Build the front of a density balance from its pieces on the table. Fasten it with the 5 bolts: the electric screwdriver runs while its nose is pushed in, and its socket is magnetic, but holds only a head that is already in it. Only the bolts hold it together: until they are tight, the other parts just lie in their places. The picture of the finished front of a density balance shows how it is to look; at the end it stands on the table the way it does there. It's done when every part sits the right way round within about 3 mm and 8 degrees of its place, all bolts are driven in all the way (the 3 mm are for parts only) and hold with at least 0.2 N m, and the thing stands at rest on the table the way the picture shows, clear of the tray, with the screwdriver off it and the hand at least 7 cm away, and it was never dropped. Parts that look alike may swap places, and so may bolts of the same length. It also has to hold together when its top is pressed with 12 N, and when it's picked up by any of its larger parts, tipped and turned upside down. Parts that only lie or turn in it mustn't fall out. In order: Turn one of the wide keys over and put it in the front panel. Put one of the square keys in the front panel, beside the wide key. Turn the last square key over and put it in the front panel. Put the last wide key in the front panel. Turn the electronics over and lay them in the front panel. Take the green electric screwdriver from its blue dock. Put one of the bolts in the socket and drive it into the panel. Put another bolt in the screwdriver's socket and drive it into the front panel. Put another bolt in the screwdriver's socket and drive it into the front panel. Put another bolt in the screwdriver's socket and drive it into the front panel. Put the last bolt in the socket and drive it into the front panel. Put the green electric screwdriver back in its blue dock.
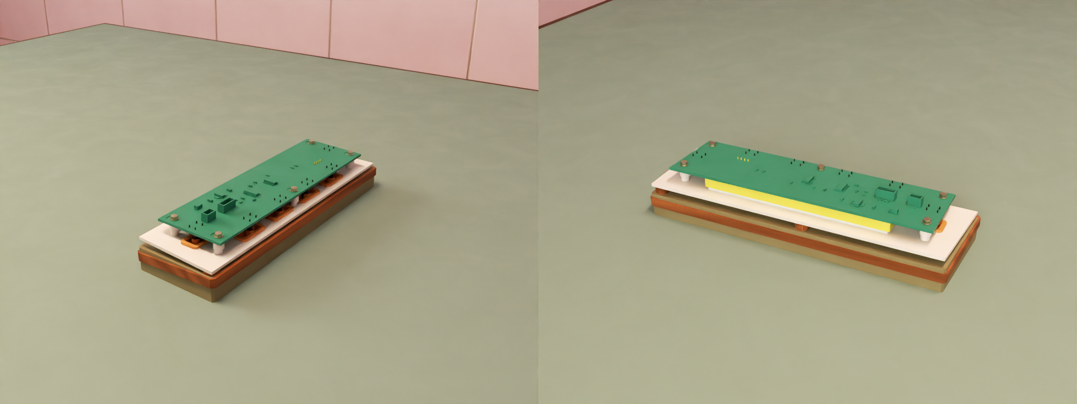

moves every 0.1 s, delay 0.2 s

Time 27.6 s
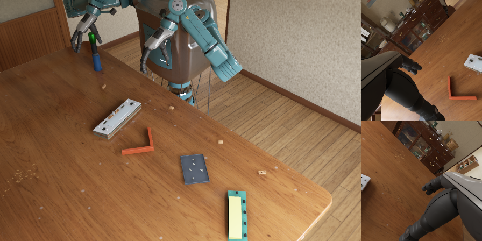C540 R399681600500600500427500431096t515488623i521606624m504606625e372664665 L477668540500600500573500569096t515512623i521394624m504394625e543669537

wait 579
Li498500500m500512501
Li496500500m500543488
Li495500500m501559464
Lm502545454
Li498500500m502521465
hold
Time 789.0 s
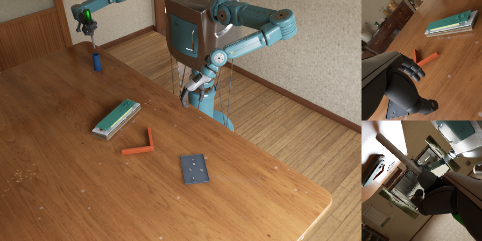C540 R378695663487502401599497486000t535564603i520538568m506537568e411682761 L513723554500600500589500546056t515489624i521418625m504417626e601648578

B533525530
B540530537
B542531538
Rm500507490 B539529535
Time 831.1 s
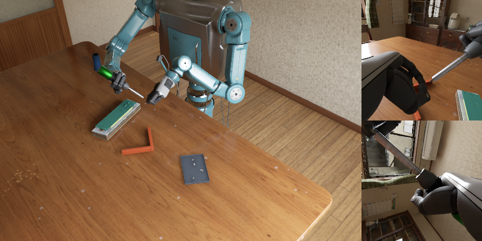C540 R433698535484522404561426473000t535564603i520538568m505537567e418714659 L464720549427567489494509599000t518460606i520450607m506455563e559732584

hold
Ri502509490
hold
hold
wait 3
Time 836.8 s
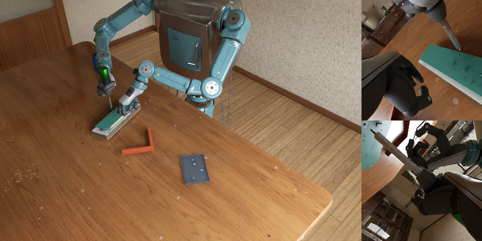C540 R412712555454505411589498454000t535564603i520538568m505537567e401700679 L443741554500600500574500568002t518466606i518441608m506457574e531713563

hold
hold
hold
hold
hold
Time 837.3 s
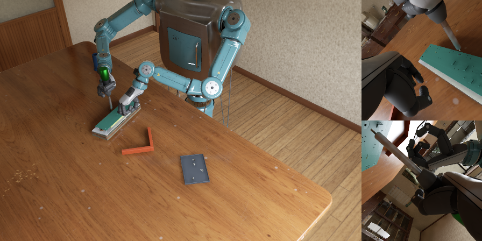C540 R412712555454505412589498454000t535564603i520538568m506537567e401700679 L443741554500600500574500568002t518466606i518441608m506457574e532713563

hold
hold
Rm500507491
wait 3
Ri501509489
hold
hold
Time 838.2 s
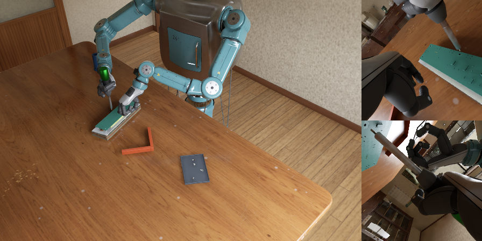C540 R412712555454505412589498454000t535564603i520538568m506537567e401700679 L443741554500600500574500568002t518466606i518441608m506457574e532713563

hold
hold
hold
Rm499507491
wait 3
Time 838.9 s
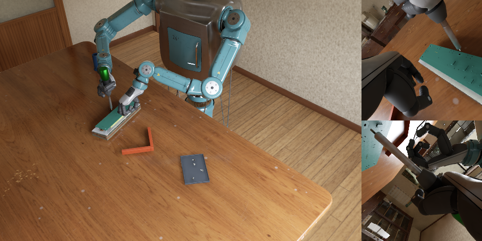C540 R412712555454505412589498454000t535564603i520538568m505537567e401700679 L443741554500600500574500568002t518466606i518441608m506457574e532713563

hold
hold
Rm501507491
hold
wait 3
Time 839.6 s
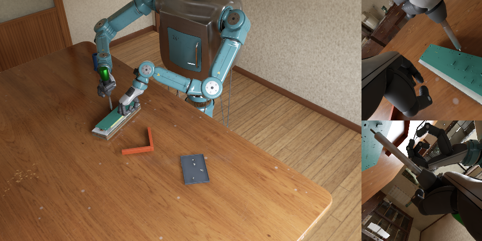C540 R412712555454505412589498454000t535564603i520538568m506537567e401700679 L443741554500600500574500568002t518466606i518441608m506457574e532713563

hold
hold
Ri502509489
hold
hold
Rm500508492
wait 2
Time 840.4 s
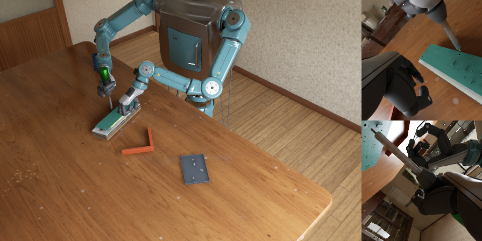C540 R412712555454505412589498454000t535564603i520538567m506537567e401700679 L443741554500600500574500568002t518466606i518441608m506457574e532713563

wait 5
Ri501510490
hold
hold
Rm499507491
Ri501509489
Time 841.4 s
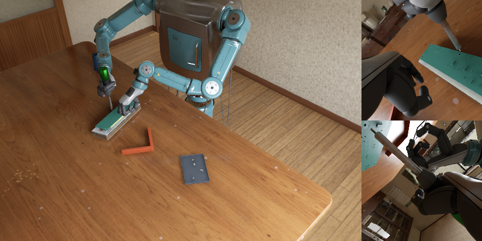C540 R412712555454505412589498454000t535564603i520538568m506538567e401700679 L443741554500600500574500568002t518466606i518441608m506457574e532713563

hold
Rm500507491
hold
hold
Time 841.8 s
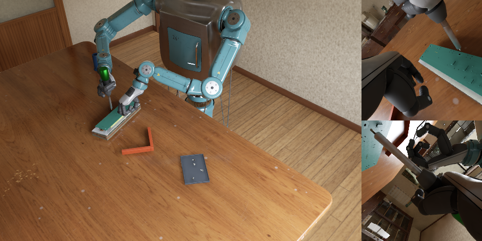C540 R412712555454505412589498454000t535564603i520538568m505537567e401700679 L443741554500600500574500568002t518466606i518441608m506457574e532713563

hold
hold
hold
Rm501507491
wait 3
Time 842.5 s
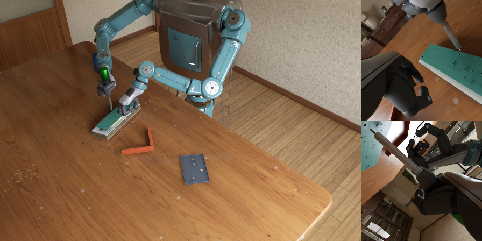C540 R412712555454505412589498454000t535564603i520538568m505537567e401700679 L443741554500600500574500568002t518466606i518441608m506457574e532713563

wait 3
R501501500m500507491
R501502498
R501503497
R501503497
R500504498
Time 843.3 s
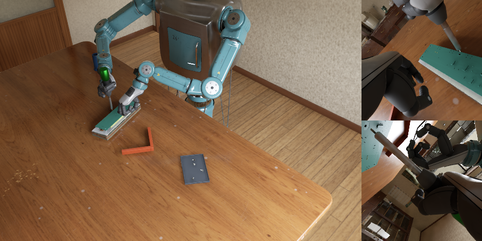C540 R412713555454505412589498454000t535564603i520538568m506537567e402701679 L443741554500600500574500568002t518466606i518441608m506457574e532713563

R500504499
hold
hold
hold
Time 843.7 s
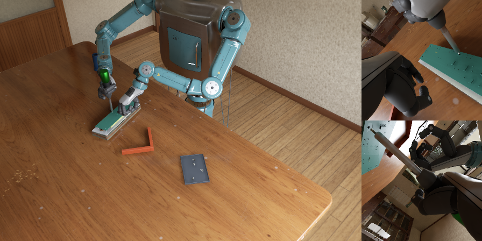C540 R412714554454505412589498454000t535564603i520538568m506537567e403702678 L443741554500600500574500568002t518466606i518441608m506457574e532713563

Rm499507491
hold
hold
hold
R500500500
Rm500507491
hold
Rm501507491
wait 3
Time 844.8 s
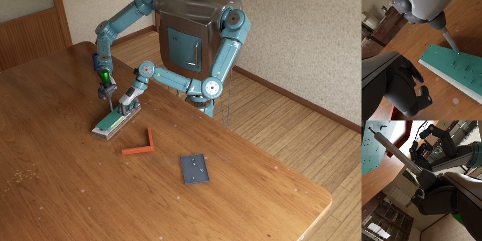C540 R412715554454505412589498454000t535564603i520538568m505537567e403703678 L443741554500600500574500568002t518466606i518441608m506457574e532713563

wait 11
Rm500508492
hold
hold
hold
hold
hold
Rm499507491
hold
hold
hold
Ri501509489m500507491
hold
hold
Rm501507491
hold
R500501500
hold
R500501501
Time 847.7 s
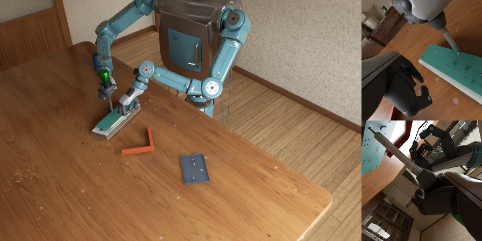C540 R412715554454505412589498454000t535564603i520538567m506537567e403703678 L443741554500600500574500568002t518466606i518441608m506457574e532713563

hold
R500501500
hold
R500501500
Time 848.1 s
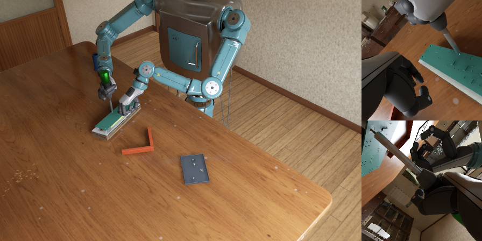C540 R412715554454505412589498454000t535564603i520538567m506537567e403703678 L443741554500600500574500568002t518466606i518441608m506457574e532713563

hold
hold
R500500500
R500501500
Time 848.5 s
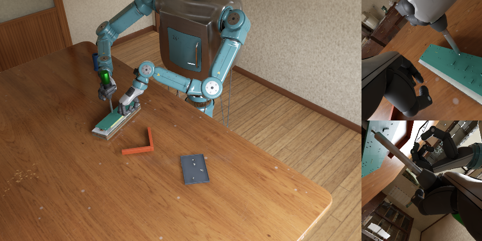C540 R412716554454505412589498454000t535564603i520538567m506537567e404704678 L443741554500600500574500568002t518466606i518441608m506457574e532713563

hold
hold
Rm500508492
hold
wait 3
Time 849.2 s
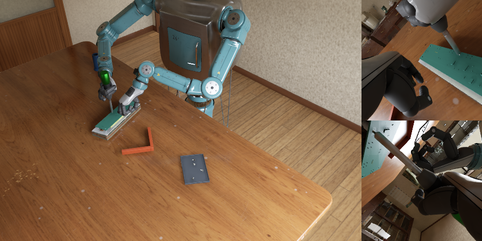C540 R412716554454505412589498454000t535564603i520538568m506537567e404704678 L443741554500600500574500568002t518466606i518441608m506457574e532713563

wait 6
Ri501510490
Rm499507491
hold
hold
Rm500507491
hold
hold
hold
hold
Ri502509489m501507491
hold
hold
hold
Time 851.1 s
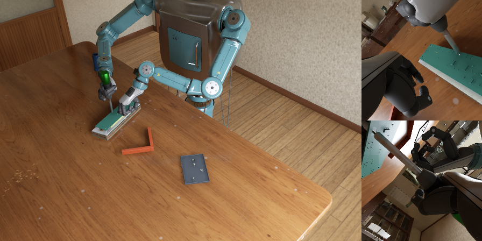C540 R412716554454505412589498454000t535564603i520538568m505537567e404704678 L443741554500600500574500568002t518466606i518441608m506457574e532713563

hold
hold
Ri501509489
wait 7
Rm499507491
hold
hold
R500502500i501509489
R500503500
R500504501
R500504501
